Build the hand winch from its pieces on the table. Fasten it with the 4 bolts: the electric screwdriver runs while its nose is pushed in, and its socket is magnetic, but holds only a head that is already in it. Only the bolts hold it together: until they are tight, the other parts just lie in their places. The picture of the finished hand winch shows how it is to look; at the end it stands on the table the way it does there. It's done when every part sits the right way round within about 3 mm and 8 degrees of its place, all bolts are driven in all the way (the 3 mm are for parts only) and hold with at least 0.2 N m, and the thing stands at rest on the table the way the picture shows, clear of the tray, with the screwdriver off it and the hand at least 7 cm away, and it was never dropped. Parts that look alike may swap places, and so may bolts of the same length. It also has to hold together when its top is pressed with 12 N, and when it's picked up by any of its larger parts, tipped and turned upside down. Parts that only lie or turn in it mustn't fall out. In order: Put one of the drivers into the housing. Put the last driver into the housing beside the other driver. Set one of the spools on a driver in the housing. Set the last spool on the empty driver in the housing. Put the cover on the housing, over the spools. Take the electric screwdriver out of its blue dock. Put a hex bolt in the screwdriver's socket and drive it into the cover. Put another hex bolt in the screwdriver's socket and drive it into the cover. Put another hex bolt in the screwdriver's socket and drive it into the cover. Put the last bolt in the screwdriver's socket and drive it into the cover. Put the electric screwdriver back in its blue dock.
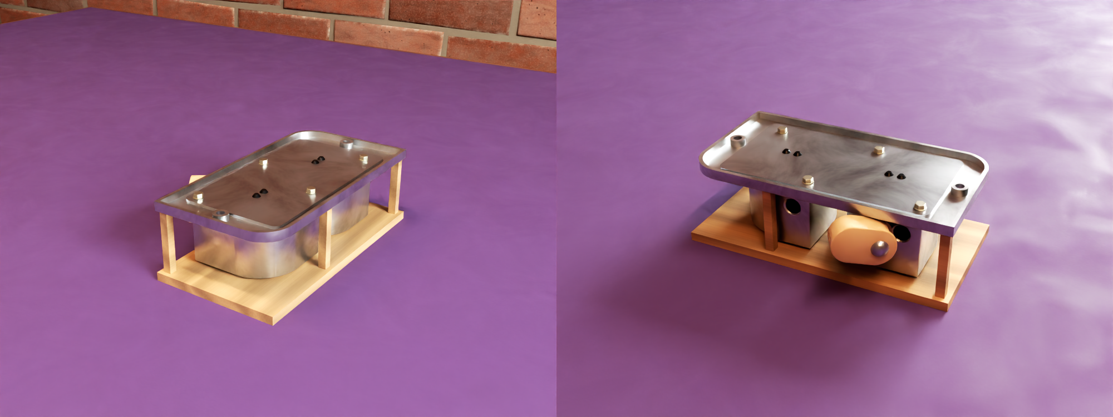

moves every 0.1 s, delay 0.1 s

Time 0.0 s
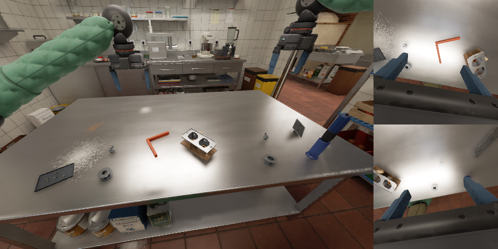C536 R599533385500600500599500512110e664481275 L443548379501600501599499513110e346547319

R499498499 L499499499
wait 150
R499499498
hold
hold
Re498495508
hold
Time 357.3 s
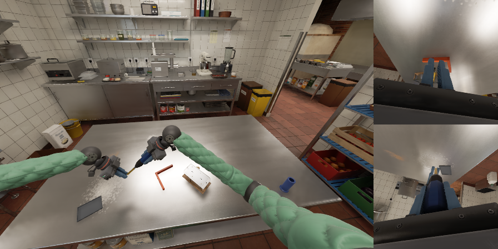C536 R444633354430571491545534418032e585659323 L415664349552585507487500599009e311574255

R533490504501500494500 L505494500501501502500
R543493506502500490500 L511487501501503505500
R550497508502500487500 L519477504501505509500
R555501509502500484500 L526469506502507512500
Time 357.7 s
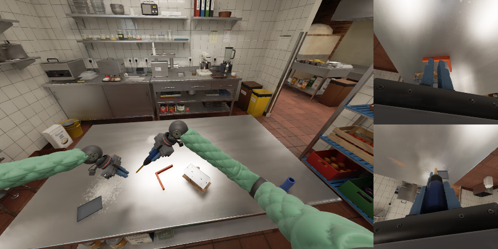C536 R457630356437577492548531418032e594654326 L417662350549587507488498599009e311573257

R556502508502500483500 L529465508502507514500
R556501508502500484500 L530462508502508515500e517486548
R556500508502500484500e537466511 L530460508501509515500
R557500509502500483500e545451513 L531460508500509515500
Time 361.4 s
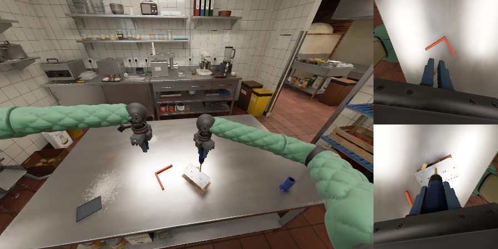C536 R521639367500600500559500420032e641607332 L447622359500600501522499598009e334551305

R500501499
R500501499
R500500499
R500500499
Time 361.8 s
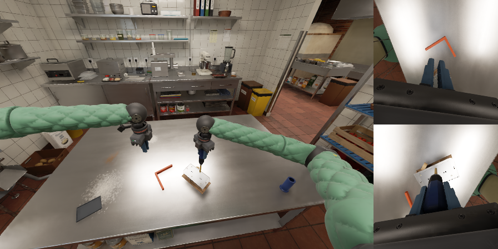C536 R521641367500600500559500420032e641607332 L447622359500600501522499598009e334551305

R500500499
R500497499
R500496499
hold
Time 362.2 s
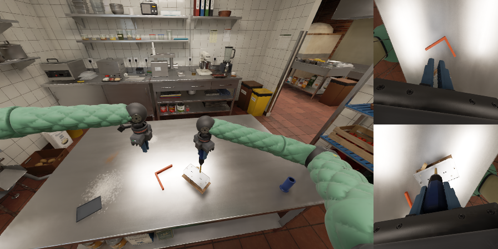C536 R522641367500600500559500420032e641608332 L447622359500600501522499598009e334551305

hold
hold
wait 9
R500498499
hold
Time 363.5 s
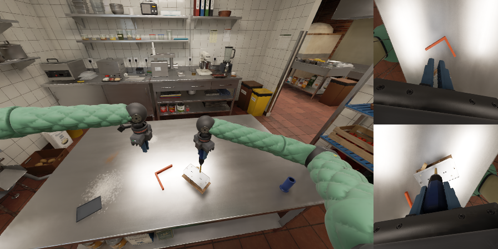C536 R521641367500600500559500420032e641607332 L447622359500600501522499598009e334551305

R500499499
hold
R500499499
hold
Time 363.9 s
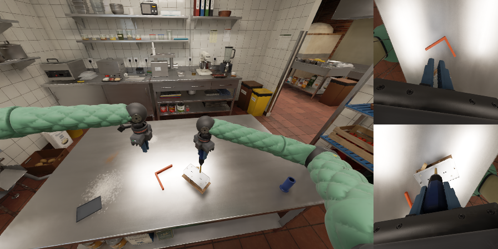C536 R522642367500600500559500420032e641608332 L447622359500600501522499598009e334551305

R500499499
hold
hold
R500498499
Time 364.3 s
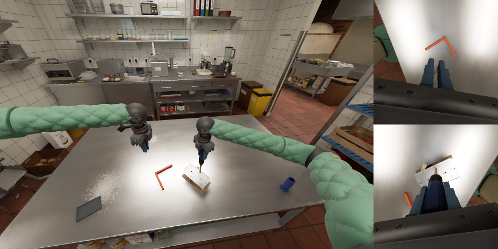C536 R522642367500600500559500420032e641608332 L447622359500600501522499598009e334551305

hold
hold
R500498499
hold
Re490525495
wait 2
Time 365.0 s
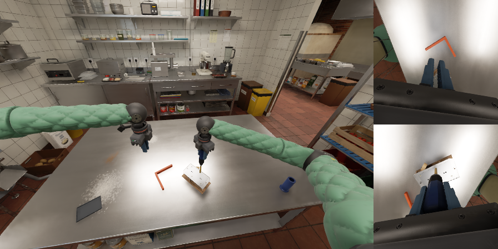C536 R521642367500600500559500420032e640611330 L447622359500600501522499598009e334551305

hold
hold
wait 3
R500500499
R500503499
